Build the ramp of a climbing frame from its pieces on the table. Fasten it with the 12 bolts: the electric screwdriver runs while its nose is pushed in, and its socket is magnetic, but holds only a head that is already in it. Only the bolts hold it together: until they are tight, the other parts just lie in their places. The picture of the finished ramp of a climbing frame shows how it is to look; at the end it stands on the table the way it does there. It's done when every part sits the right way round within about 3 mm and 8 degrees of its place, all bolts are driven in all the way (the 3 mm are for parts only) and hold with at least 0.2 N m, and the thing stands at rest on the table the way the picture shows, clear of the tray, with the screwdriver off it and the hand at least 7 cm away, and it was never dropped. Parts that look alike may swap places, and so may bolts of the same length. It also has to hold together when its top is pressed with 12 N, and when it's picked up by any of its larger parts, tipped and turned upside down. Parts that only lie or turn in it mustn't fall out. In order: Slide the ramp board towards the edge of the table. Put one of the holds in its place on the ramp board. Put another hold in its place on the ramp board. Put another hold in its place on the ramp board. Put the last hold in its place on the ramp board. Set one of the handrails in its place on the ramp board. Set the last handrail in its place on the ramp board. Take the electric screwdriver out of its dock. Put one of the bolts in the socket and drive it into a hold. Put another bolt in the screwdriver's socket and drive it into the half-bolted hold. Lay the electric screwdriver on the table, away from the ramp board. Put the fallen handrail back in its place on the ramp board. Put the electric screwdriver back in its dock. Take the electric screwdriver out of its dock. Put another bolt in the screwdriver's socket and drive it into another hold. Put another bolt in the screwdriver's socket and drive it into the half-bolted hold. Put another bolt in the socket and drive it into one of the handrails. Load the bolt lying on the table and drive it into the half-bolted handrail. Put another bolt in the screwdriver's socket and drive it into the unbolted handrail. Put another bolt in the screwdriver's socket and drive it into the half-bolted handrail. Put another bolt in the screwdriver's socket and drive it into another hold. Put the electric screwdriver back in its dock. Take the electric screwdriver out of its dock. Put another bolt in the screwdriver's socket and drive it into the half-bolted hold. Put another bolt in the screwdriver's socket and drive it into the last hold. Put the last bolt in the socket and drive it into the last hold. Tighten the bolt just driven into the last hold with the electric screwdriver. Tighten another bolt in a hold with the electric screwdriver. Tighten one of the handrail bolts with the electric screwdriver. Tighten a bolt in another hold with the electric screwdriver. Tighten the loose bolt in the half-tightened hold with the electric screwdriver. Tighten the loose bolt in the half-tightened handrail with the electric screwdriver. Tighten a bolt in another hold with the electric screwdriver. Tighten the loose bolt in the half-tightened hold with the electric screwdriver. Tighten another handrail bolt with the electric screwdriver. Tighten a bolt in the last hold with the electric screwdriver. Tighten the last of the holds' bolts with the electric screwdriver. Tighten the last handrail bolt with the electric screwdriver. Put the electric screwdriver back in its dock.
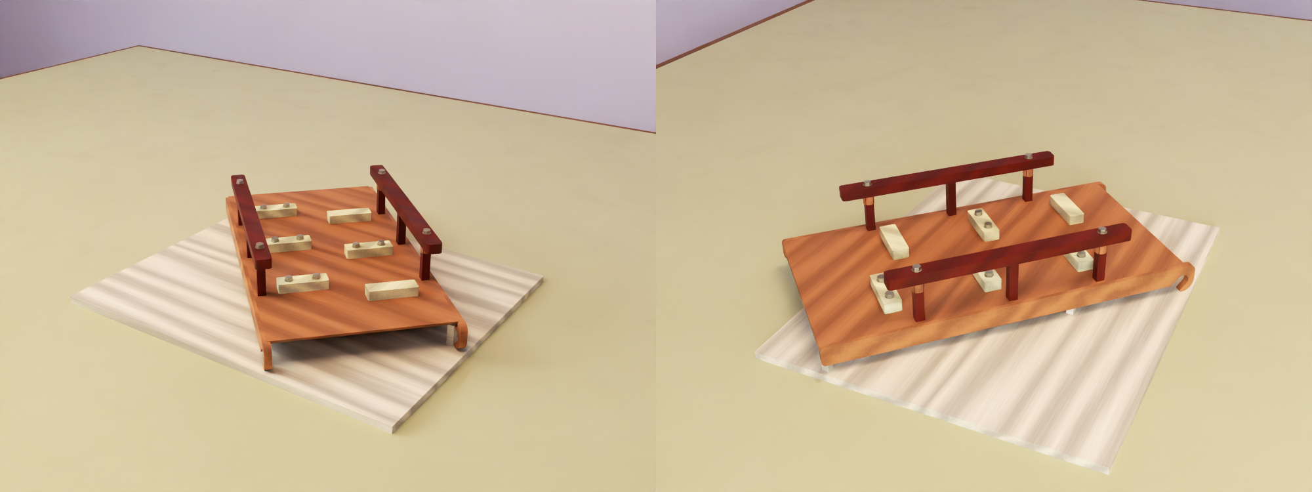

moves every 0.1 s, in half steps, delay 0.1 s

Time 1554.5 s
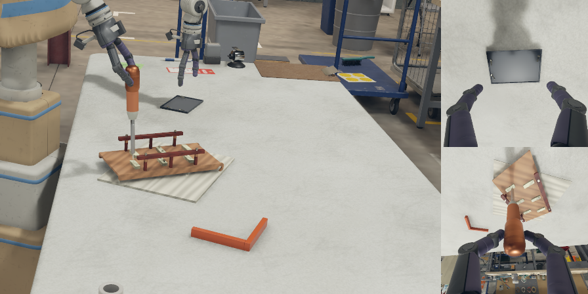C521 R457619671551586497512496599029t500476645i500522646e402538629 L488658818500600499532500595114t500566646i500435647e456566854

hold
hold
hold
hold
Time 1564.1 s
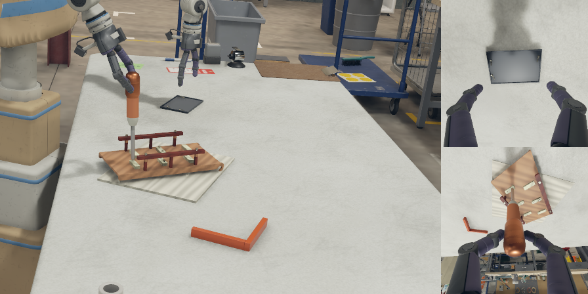C521 R458623671551586497512496599029t500476645i500522646e403542629 L488658818500600499532501595114t500566646i500435647e456566854

hold
hold
hold
hold
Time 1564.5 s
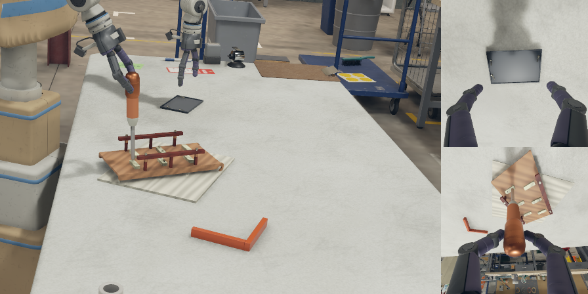C521 R458624671551586497512496599029t500476645i500522646e403542629 L488658818500600499532501595114t500566646i500435647e456566854

R498496498
R496492499
R496492499
R496492501
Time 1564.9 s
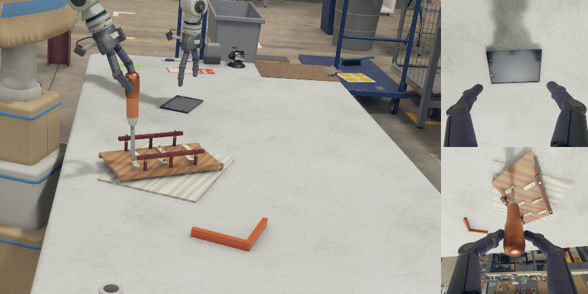C521 R457623671551586497512496599029t500476645i500522646e403542629 L489658818500600499532501595114t500566646i500435647e456566854

L496496501
hold
R496498501
hold
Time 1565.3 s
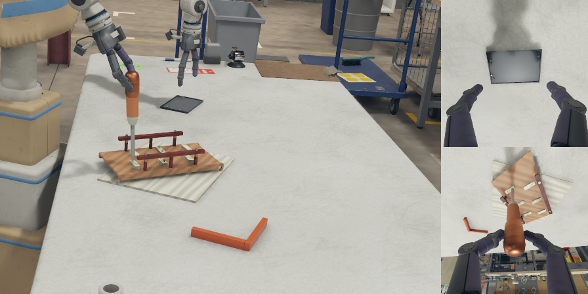C521 R457623671551586497512496599029t500476645i500522646e403541629 L488658818500600499532500595114t500566646i500435647e456566854

R496500501
hold
R496498499
hold
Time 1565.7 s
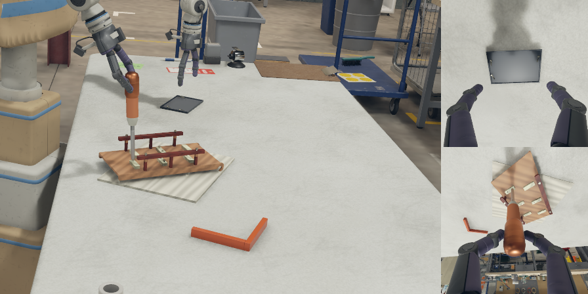C521 R457623671551586497512496599029t500476645i500522646e403542629 L488658818500600499532501595114t500566646i500435647e456566854

hold
hold
hold
hold
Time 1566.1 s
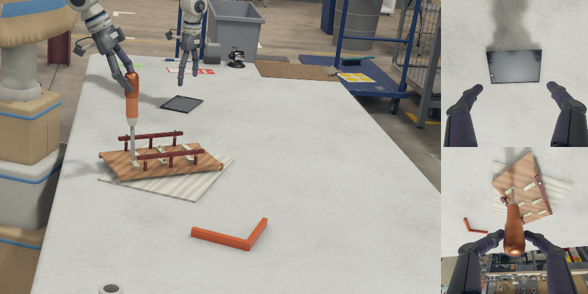C521 R457623671551586497512496599029t500476645i500522646e403542628 L488658818500600499532501595114t500566646i500435647e456566854

hold
hold
hold
hold
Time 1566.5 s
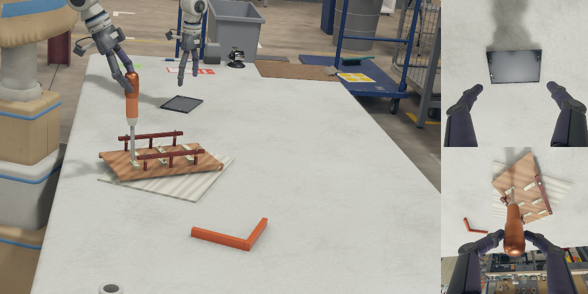C521 R457623671551586497512496599029t500476645i500522646e403542628 L488658818500600499532501595114t500566646i500435647e456566854

hold
hold
hold
hold
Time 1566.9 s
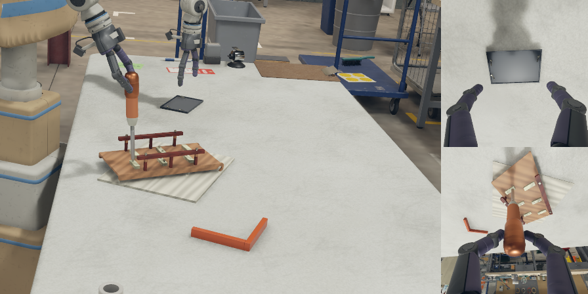C521 R457623671551586497512496599029t500476645i500522646e403542628 L488658818500600499532501595114t500566646i500435647e456566854

hold
hold
hold
hold
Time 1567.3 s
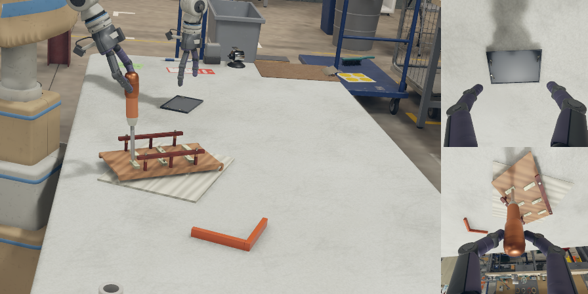C521 R457623671551586497512496599029t500476645i500522646e403542628 L488658818500600499532501595114t500566646i500435647e456566854

hold
hold
hold
hold
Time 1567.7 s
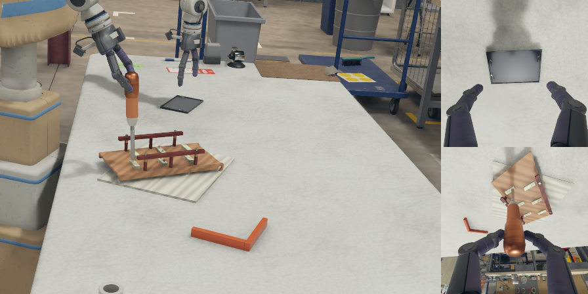C521 R457623671551586497512496599029t500476645i500522646e403542628 L488658818500600499532501595114t500566646i500435647e456566854

hold
hold
hold
hold
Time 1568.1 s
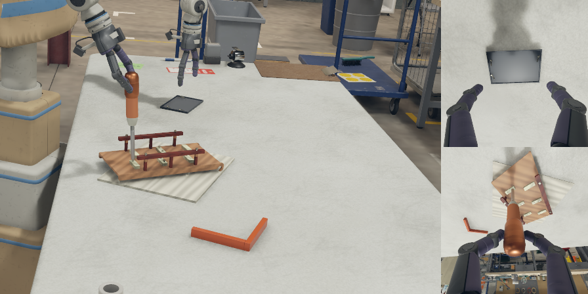C521 R457623671551586497512496599029t500476645i500522646e403542628 L488658818500600499532501595114t500566646i500435647e456566854

hold
hold
hold
hold
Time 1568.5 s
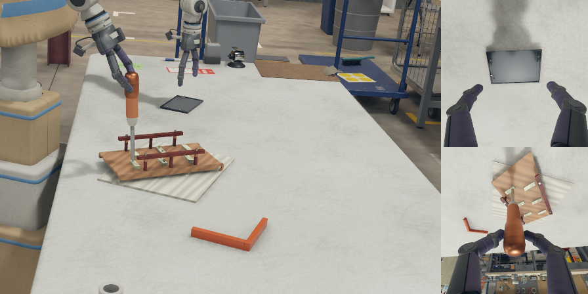C521 R457623671551586497512496599029t500476645i500522646e403542628 L488658818500600499532501595114t500566646i500435647e456566854

hold
hold
hold
hold
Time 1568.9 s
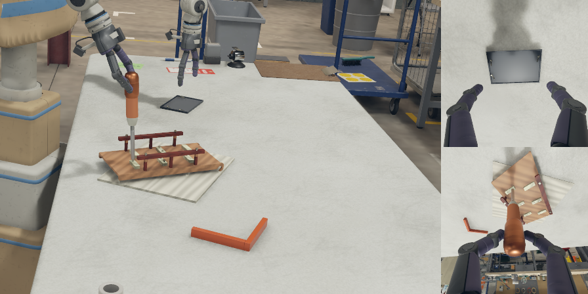C521 R457623671551586497512496599029t500476645i500522646e403542628 L488658818500600499532501595114t500566646i500435647e456566854

hold
hold
hold
R498496500
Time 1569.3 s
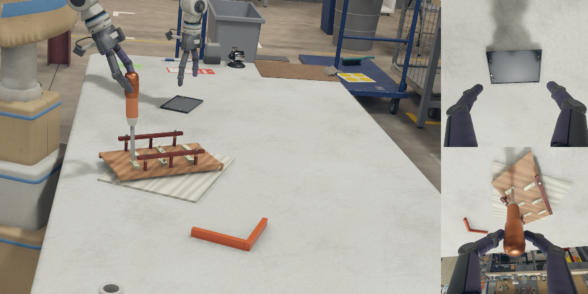C521 R457623671551586497512496599029t500476645i500522646e403542628 L488658818500600499532501595114t500566646i500435647e456566854

R498494500
R498492500
hold
R498494500
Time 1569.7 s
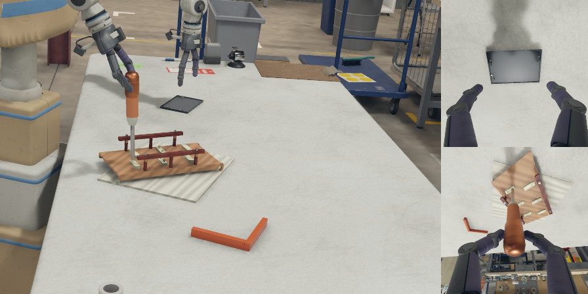C521 R457623671551586497512496599029t500476645i500522646e403542629 L488658818500600499532500595114t500566646i500435647e456566854

hold
hold
R498498500
R498500500
R496500499
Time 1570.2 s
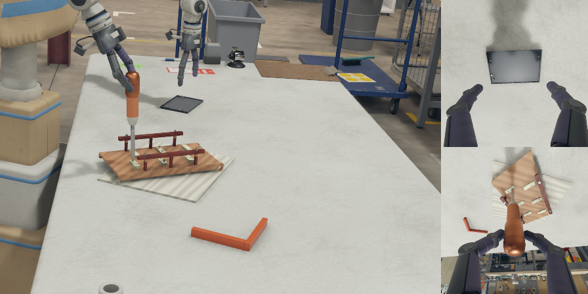C521 R458623671551586497512496599029t500476645i500522646e403542629 L488658818500600499532500595114t500566646i500435647e456566854

hold
hold
hold
hold
hold
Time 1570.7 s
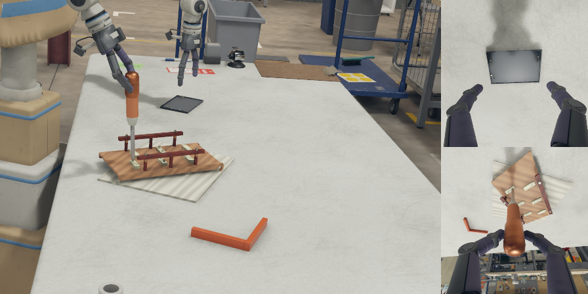C521 R457623671551586497512496599029t500476645i500522646e403542628 L488658818500600499532501595114t500566646i500435647e456566854

hold
hold
hold
hold
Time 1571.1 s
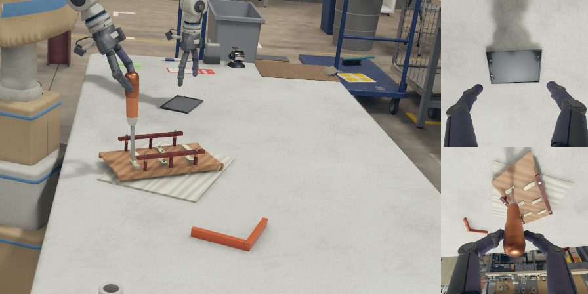C521 R457623671551586497512496599029t500476645i500522646e403542628 L488658818500600499532501595114t500566646i500435647e456566854

hold
hold
hold
hold
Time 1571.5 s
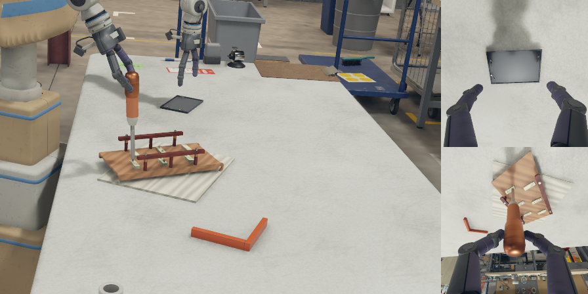C521 R457623671551586497512496599029t500476645i500522646e403542628 L488658818500600499532501595114t500566646i500435647e456566854

hold
hold
hold
hold
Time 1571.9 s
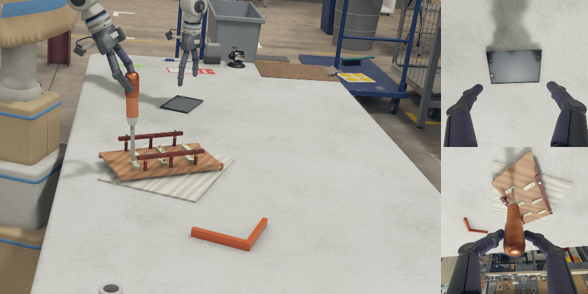C521 R457623671551586497512496599029t500476645i500522646e403542628 L488658818500600499532501595114t500566646i500435647e456566854

hold
hold
hold
hold
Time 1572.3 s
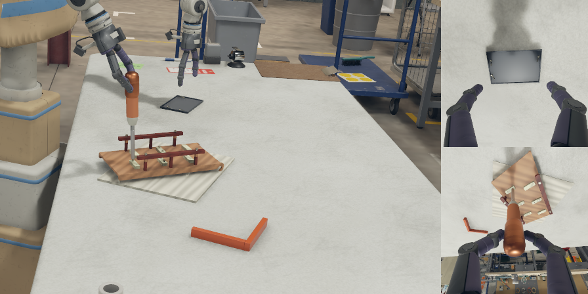C521 R457623671551586497512496599029t500476645i500522646e403542628 L488658818500600499532501595114t500566646i500435647e456566854

hold
hold
hold
hold
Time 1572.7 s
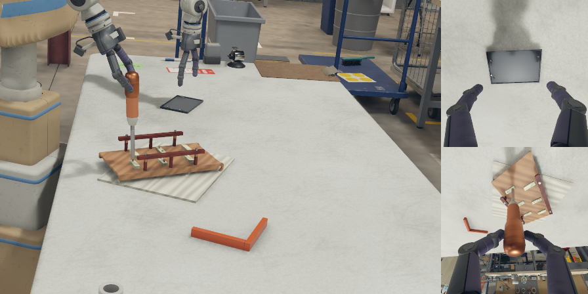C521 R457623671551586497512496599029t500476645i500522646e403542628 L488658818500600499532501595114t500566646i500435647e456566854

hold
hold
hold
hold
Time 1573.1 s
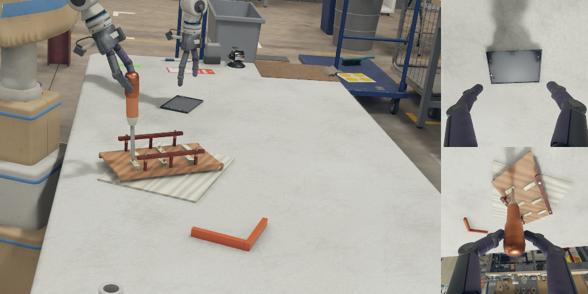C521 R457623671551586497512496599029t500476645i500522646e403542628 L488658818500600499532501595114t500566646i500435647e456566854

hold
hold
hold
hold
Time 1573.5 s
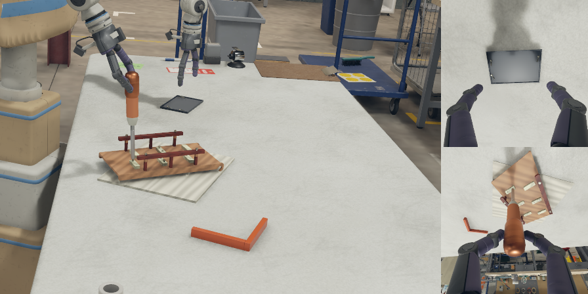C521 R457623671551586497512496599029t500476645i500522646e403542628 L488658818500600499532501595114t500566646i500435647e456566854

hold
hold
hold
hold
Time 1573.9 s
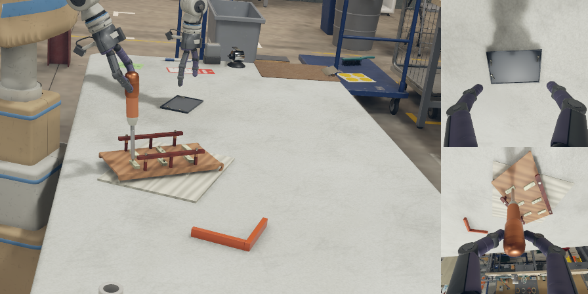C521 R457623671551586497512496599029t500476645i500522646e403542628 L488658818500600499532501595114t500566646i500435647e456566854

hold
hold
R498496500
R498494500
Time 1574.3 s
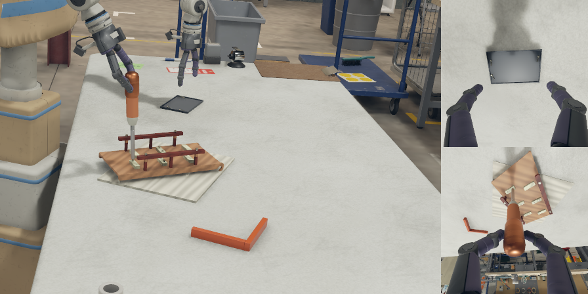C521 R457623671551586497512496599029t500476645i500522646e403542628 L488658818500600499532501595114t500566646i500435647e456566854

hold
R500492498
hold
R498496500
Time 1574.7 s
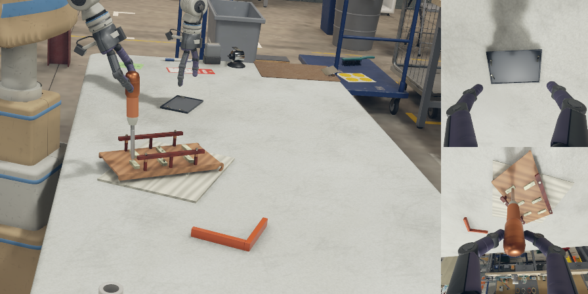C521 R458623671551586497512496599029t500476645i500522646e403542629 L488658818500600499532501595114t500566646i500435647e456566854

hold
R496500501
hold
R498498500
